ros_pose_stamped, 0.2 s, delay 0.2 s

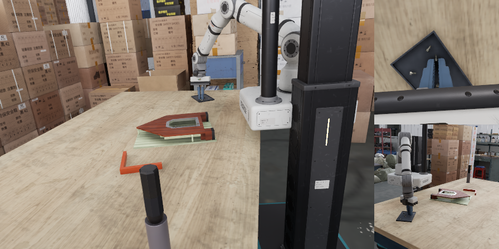R 559 378 16, -14 3 -99, 22 98 0, 6. Base. Camera -1004 390 427, 94 5 -34, 2 -100 -8
pose: {position: {x: 0.5588, y: 0.3783, z: 0.0163}, orientation: {x: -0.111, y: -0.991, z: -0.009, w: 0.070}}
gripper: {position: 0.0062}
base: {forward: 0.0000, left: 0.0000, turn_left: 0.000}

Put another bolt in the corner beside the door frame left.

pose: {position: {x: 0.5586, y: 0.3786, z: 0.0231}, orientation: {x: -0.111, y: -0.991, z: -0.010, w: 0.070}}
gripper: {position: 0.0038}
base: {forward: -0.0001, left: 0.0000, turn_left: 0.000}
